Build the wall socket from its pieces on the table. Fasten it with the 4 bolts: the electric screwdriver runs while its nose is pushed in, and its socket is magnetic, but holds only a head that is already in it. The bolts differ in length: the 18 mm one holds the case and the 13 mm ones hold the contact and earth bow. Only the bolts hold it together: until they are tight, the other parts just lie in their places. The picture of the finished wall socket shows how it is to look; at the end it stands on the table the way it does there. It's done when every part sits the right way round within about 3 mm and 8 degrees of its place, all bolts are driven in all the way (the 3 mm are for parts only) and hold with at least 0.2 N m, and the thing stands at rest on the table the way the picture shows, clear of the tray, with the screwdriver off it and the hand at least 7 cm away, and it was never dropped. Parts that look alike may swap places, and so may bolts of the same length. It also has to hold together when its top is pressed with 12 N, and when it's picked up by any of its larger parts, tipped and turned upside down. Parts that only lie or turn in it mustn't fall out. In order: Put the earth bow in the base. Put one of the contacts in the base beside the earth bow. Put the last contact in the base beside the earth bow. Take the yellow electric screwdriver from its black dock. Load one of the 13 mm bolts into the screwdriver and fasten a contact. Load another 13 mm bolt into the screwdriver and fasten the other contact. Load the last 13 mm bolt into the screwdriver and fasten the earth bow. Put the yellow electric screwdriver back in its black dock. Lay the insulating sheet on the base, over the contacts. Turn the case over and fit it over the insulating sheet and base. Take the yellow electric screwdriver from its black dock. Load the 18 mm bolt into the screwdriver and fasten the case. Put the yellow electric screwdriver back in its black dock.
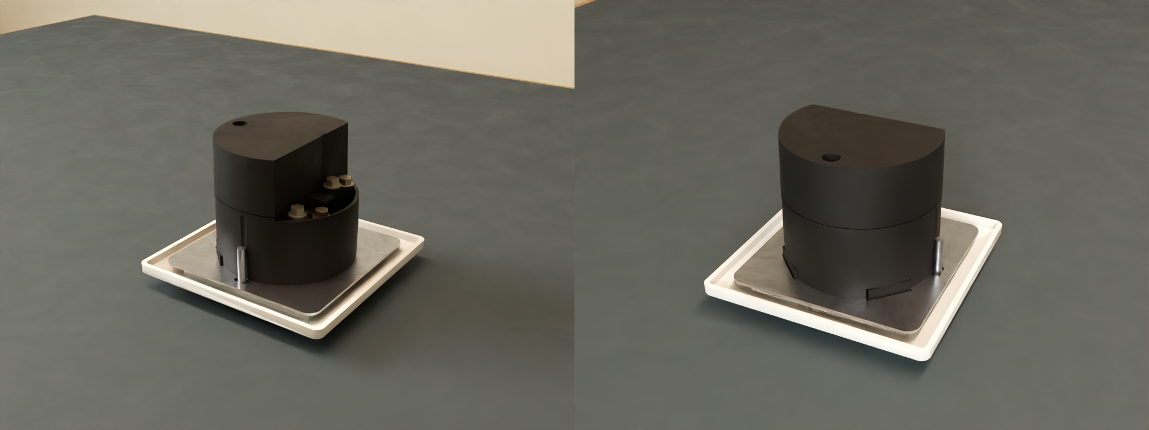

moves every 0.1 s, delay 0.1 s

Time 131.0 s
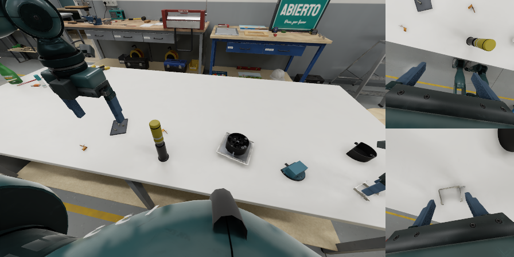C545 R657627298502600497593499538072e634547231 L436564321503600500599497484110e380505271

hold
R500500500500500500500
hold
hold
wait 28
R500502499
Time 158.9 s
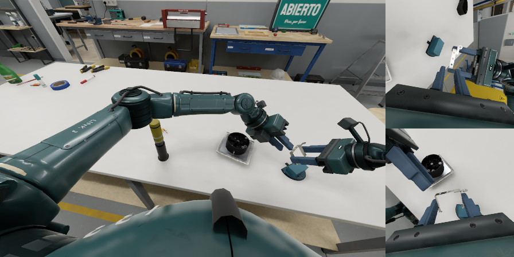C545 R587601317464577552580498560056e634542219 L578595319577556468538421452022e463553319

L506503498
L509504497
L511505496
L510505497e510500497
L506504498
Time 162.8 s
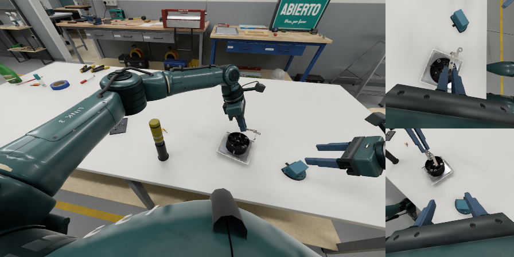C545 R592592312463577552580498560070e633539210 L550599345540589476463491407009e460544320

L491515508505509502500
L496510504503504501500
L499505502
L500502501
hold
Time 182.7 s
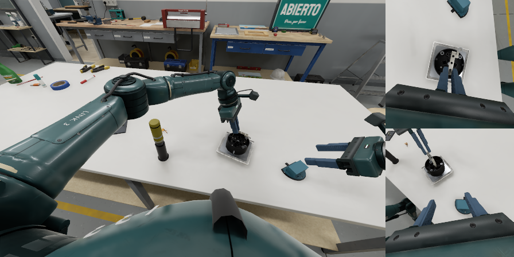C545 R592592312463577552580498560070e633539210 L546606348535591478453497412009e461547320

L500507500
L500507501502500499500
L499508499507500496500
L498507497509499494500
L499503497506499496500e484497503
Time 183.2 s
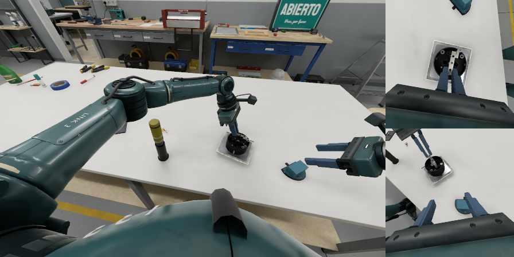C545 R592592311463577552580498560070e633539210 L546610348537591482452502412009e459549320

L500501499
hold
hold
hold
hold
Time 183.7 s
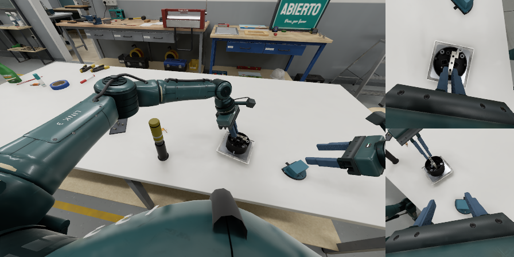C545 R592591312463577552580498560070e633539210 L546610347540591487453508412009e455547321

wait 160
L499501500
L499502499
L500503499
hold
L499501499
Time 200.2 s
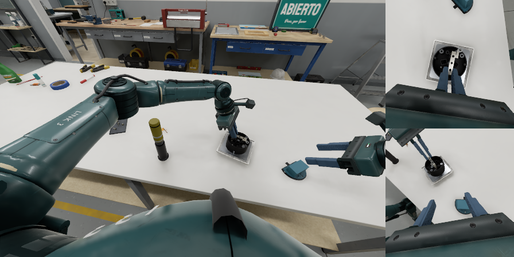C545 R592591312463577552580498560070e633539210 L545610347540591487453508412009e455548321

L499501500498500501500
L500501501495500503500
L501501502493500504500
L502502502493500504500
L501502501495500503500
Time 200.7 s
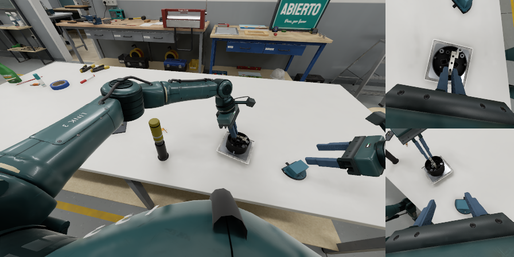C545 R592591311463577552580498560070e633539210 L546611348537591480453500411009e458549320

hold
L500500500
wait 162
L500501500
L500503500
L501507500
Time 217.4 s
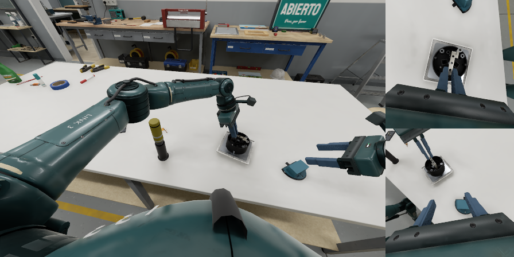C545 R592591312463577552580498560070e633539210 L546611348535591478454496411009e462549320

L501509500
L501510500
L501510500
L501508500
L500505500
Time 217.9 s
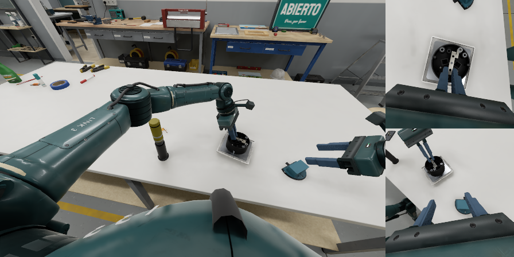C545 R592591311463577552580498560070e633539210 L546616348535591478454496411009e463552319

L500503500
L500502500
hold
L500501500
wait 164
L499501500
hold
hold
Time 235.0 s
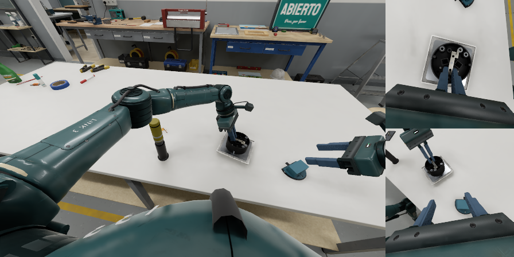C545 R592591312463577552580498560070e633539210 L546617348535591478454496412009e463553319

hold
L499502500
hold
hold
hold
hold
hold
hold
hold
hold
hold
hold
hold
hold
hold
hold
hold
hold
hold
hold
hold
hold
hold
hold
hold
hold
hold
hold
hold
hold
hold
hold
hold
hold
hold
hold
hold
hold
hold
hold
hold
hold
hold
hold
hold
hold
hold
hold
hold
hold
hold
hold
hold
hold
hold
hold
hold
hold
hold
hold
hold
hold
hold
hold
hold
hold
hold
hold
hold
hold
hold
hold
hold
hold
hold
hold
hold
L499501500
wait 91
L499501501
hold
hold
hold
L499501502
hold
hold
hold
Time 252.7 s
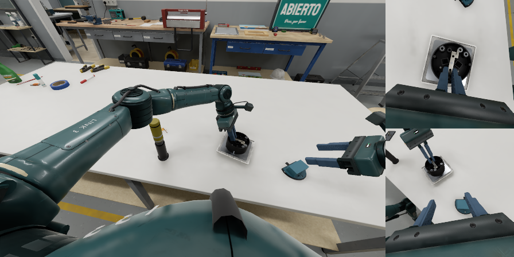C545 R592591312463577552580498560070e633539210 L546617348535591477453496412009e463553319

hold
hold
hold
hold
hold
hold
hold
hold
hold
hold
hold
hold
hold
hold
hold
hold
hold
hold
hold
hold
hold
hold
hold
hold
hold
hold
hold
hold
hold
hold
hold
hold
hold
hold
hold
hold
hold
hold
hold
hold
hold
hold
hold
hold
hold
hold
hold
hold
hold
hold
hold
hold
hold
hold
hold
hold
hold
hold
hold
hold
hold
hold
hold
hold
hold
hold
hold
hold
hold
hold
hold
hold
hold
hold
hold
hold
hold
hold
hold
hold
hold
hold
hold
hold
hold
hold
hold
hold
hold
hold
hold
hold
hold
hold
hold
hold
hold
hold
hold
hold
hold
hold
hold
hold
hold
hold
hold
hold
hold
hold
hold
hold
hold
hold
hold
hold
hold
hold
hold
hold
hold
hold
hold
hold
hold
hold
hold
hold
hold
hold
hold
hold
hold
hold
hold
hold
hold
hold
hold
hold
hold
hold
hold
hold
hold
hold
hold
hold
hold
hold
hold
hold
hold
hold
hold
hold
hold
hold
hold
hold
hold
hold
hold
L500501502
hold
hold
L501501502
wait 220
L501501502500500500514
L501501502500500500505
hold
